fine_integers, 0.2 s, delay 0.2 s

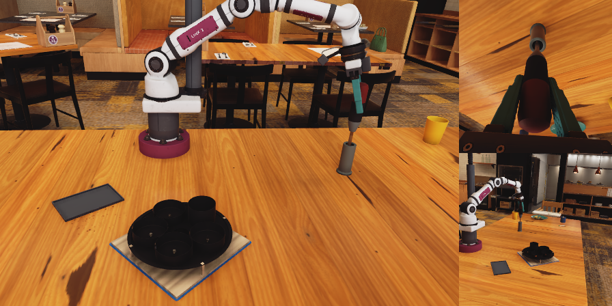R 200 565 216, 15 28 -95, -87 49 1, 37. Camera 1101 59 519, -89 13 -44, 13 99 4
20029,56453,21601,-14476,24689,2395,3715

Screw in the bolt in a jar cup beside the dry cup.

22983,52279,27521,-12827,25439,2157,2700
